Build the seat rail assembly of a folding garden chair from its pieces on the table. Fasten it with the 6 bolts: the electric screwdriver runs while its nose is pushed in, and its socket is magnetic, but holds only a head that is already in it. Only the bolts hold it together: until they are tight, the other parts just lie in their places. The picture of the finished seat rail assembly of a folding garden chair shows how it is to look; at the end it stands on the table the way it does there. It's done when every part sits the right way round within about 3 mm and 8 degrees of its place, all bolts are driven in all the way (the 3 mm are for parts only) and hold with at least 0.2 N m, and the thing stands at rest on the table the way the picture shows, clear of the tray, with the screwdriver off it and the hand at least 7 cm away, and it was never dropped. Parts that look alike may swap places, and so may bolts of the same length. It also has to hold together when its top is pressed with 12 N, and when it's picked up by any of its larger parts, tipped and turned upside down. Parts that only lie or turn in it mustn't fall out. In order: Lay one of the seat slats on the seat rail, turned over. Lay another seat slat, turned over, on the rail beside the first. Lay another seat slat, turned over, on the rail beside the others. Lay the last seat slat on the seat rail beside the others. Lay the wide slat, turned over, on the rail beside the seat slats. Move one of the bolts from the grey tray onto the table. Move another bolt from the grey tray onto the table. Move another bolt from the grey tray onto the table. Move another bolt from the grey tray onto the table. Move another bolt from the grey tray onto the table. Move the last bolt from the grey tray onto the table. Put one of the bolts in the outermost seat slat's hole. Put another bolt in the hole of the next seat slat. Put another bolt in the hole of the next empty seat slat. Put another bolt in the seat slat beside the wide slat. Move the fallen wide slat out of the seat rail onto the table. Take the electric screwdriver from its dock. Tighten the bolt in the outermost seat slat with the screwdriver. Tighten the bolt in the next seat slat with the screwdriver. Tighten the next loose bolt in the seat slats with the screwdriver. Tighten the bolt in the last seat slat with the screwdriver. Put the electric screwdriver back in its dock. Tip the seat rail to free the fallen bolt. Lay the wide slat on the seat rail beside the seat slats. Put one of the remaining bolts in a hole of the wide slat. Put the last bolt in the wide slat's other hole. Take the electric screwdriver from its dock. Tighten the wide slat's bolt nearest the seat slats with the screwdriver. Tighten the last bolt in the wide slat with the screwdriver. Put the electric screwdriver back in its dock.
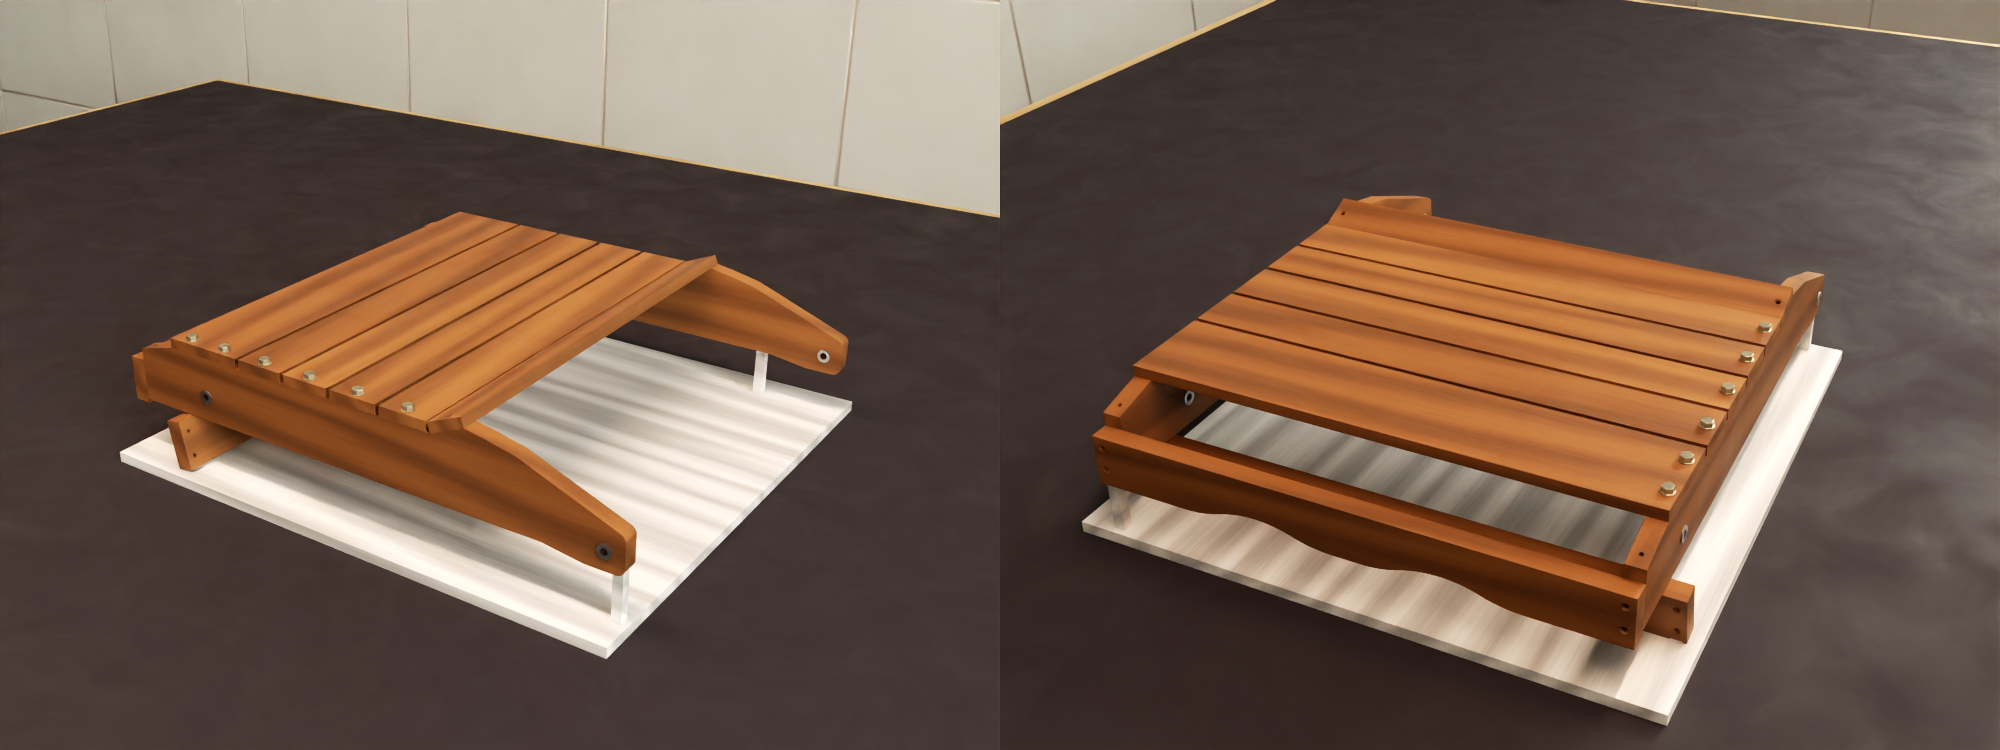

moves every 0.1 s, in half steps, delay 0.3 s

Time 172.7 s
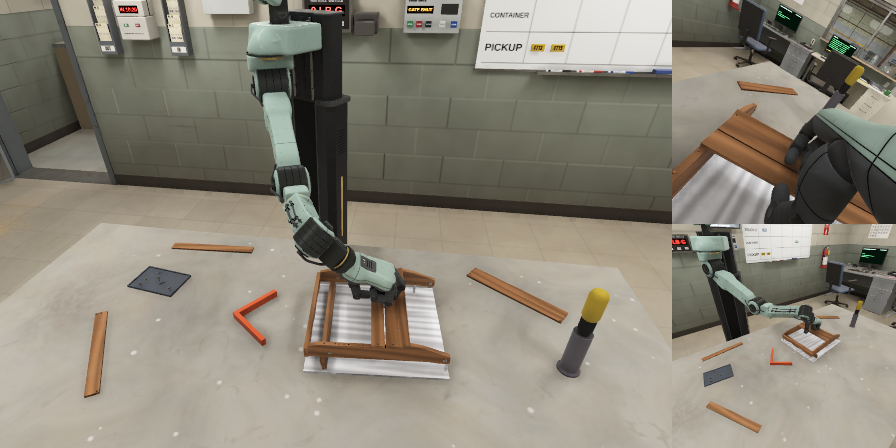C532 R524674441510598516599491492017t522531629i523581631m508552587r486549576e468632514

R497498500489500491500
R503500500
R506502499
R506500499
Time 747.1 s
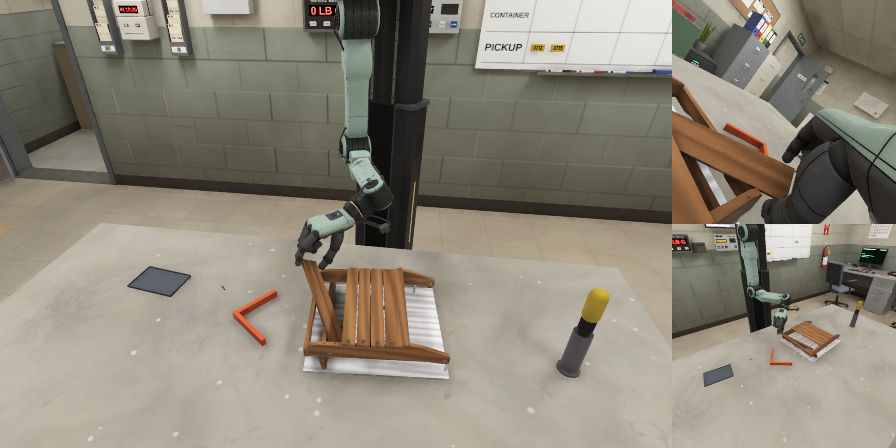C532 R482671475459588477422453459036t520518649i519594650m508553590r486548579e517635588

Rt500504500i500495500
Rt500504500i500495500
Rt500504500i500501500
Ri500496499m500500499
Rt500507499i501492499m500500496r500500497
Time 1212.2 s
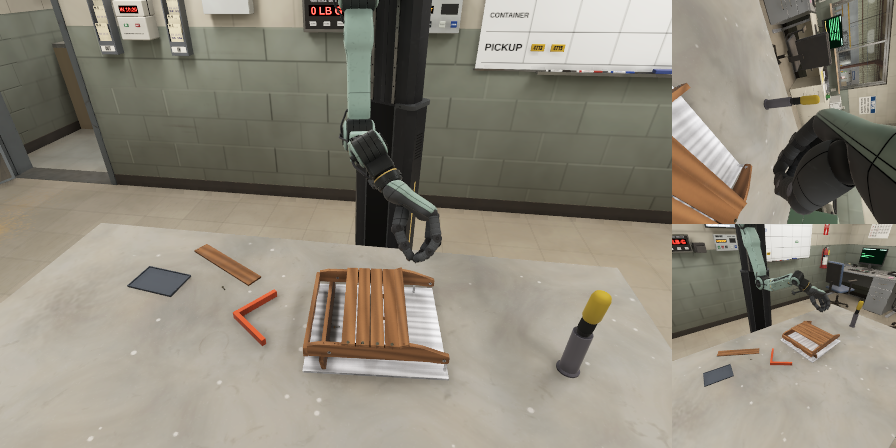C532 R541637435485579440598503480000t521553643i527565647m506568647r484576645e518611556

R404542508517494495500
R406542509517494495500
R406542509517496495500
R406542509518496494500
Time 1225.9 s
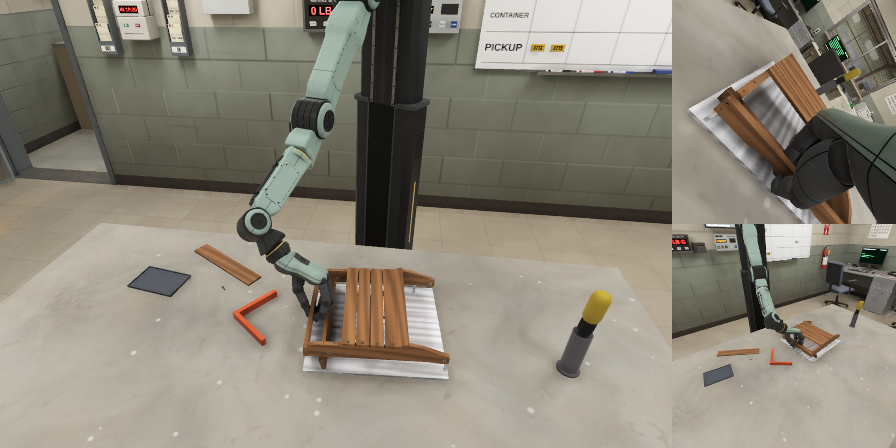C532 R484684442503595470600494493001t520547649i526566649m506569650r484569645e485587523

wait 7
Rr501494498
hold
hold
hold
hold
hold
R500496500502502501500
R500492500500502503500
R500492500
R502494501
R502490501502500501500
R503490500i500484493
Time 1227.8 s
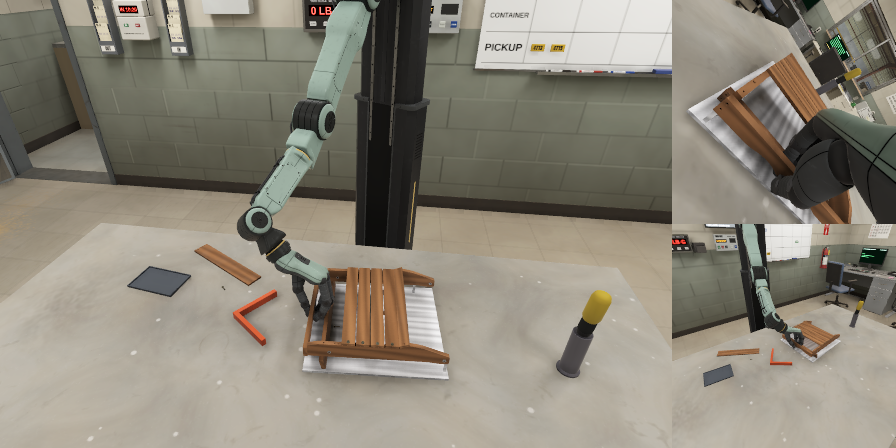C532 R484683441503595470600495493001t520547649i526566649m506569650r484569645e486589525

R501492498500502503500
R500494500
R502494501
hold
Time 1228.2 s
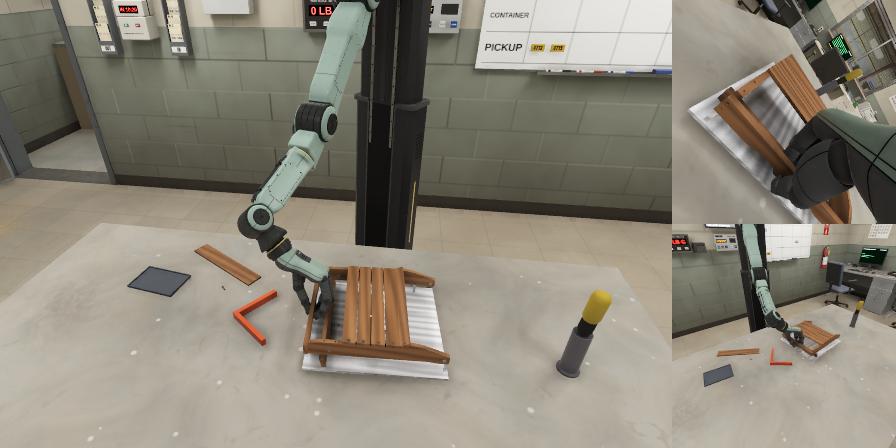C532 R484682441501596470600497493001t520547649i526566649m506568650r484569645e487590526

hold
hold
hold
hold
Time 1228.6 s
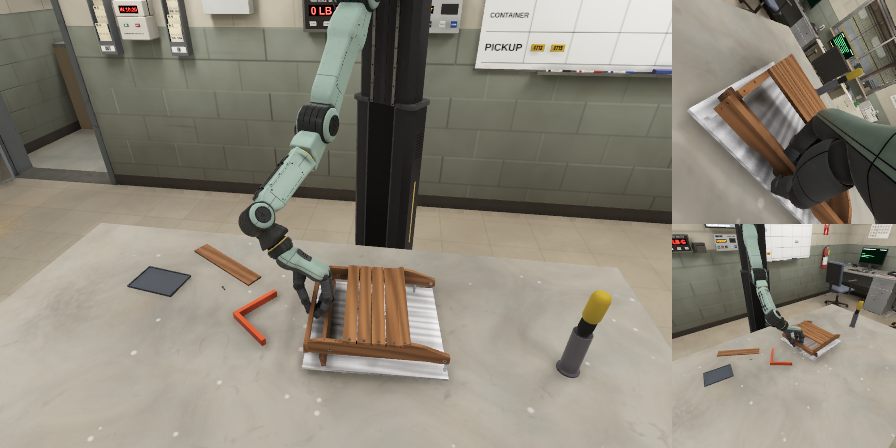C532 R484681441500595470600498493001t520547649i526566649m506568650r484569645e488592528

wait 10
Rr501494497
hold
hold
Rt503532485
Rr500495498
hold
hold
hold
hold
hold
Rr501494498
hold
hold
hold
hold
hold
hold
hold
hold
Rr500494497
hold
hold
hold
R500496500
R500492500
R502488501500502503500
R503486500501502506500
R504482501501502506500
R506478499499500507500r501495498
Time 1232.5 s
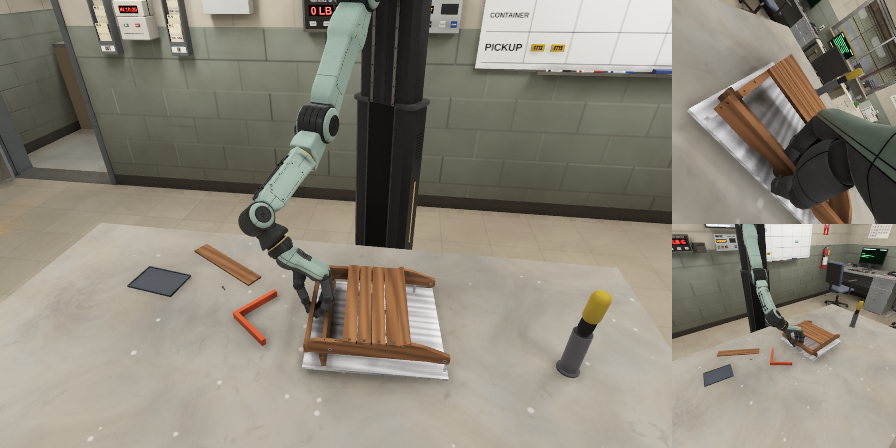C532 R484681441500596470600498493001t520547648i526566649m506568650r483569645e488592528

R506478499499500507500
R506478499502502507500
R506478499502502507500
R507476501499502507500
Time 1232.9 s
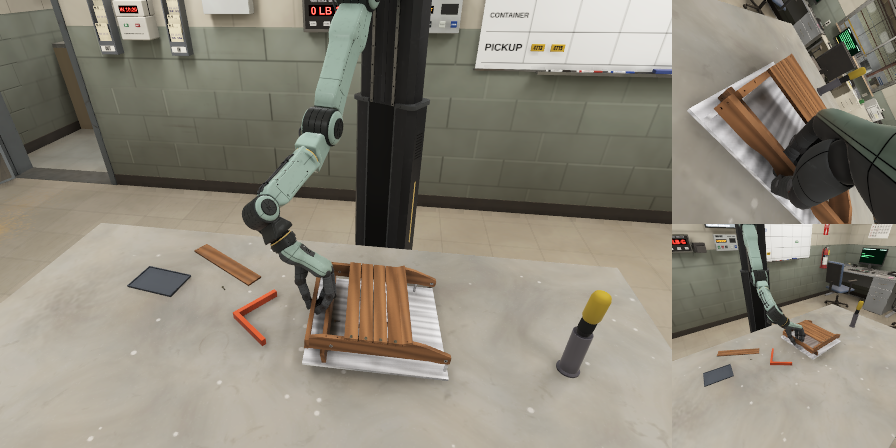C532 R485677441495595471600503493001t520547648i526565649m506568650r484569645e491596531

R507476501499502507500
R507478501502502507500
R507478501502502507500
R507478501499500507500
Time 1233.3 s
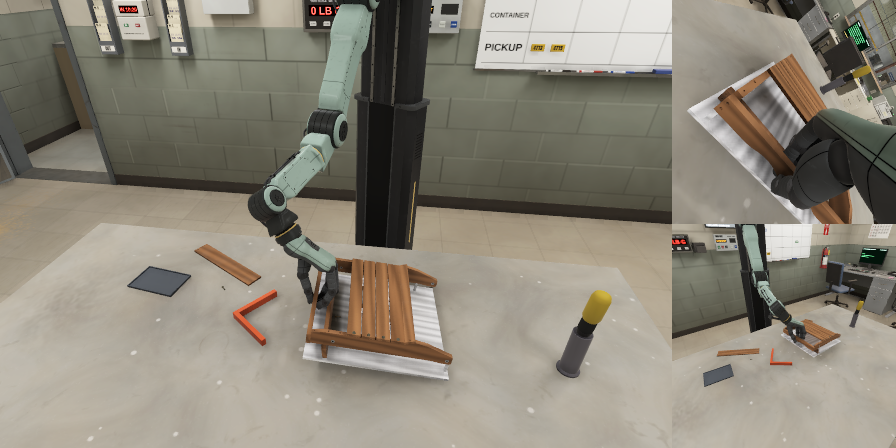C532 R486673441490595471599508493001t520547648i526565649m506569650r484569645e495598534

R507478501499500507500
R508478499501502508500
R508478499502502507500
R508478499501502506500
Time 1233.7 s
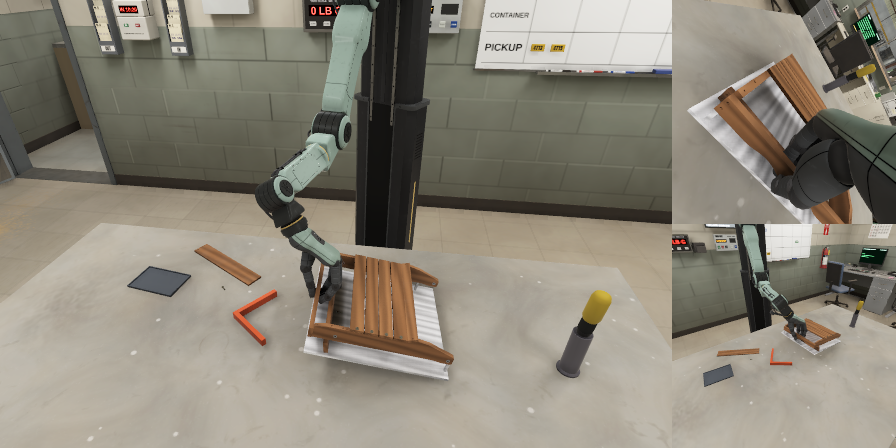C532 R487668441484595472599515493001t520547648i526565649m506569650r484569645e497600536

R508480499501502506500
R508482499501500506500
R506486499499500504500t504531486
R503490500500502503500
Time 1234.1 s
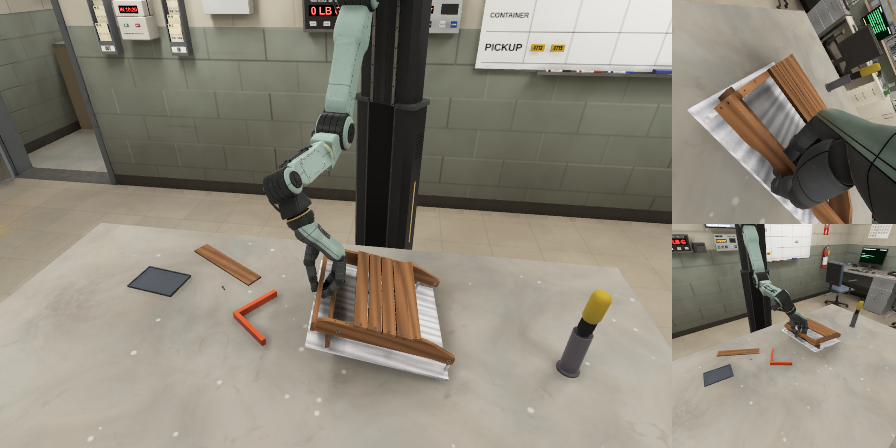C532 R489663441478594472598520493001t520547648i526565649m506569650r484570645e500601537

R503494500
hold
hold
hold
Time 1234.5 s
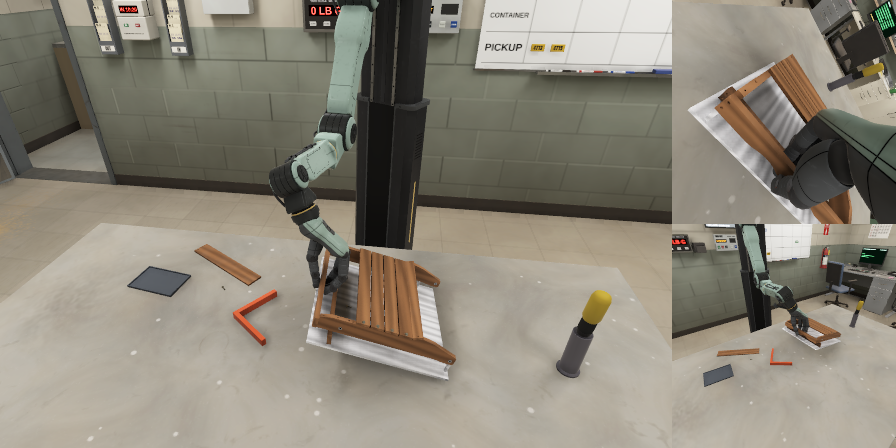C532 R490661441475593472597524493001t520547648i526565649m506569650r484569645e501602537

hold
hold
hold
hold
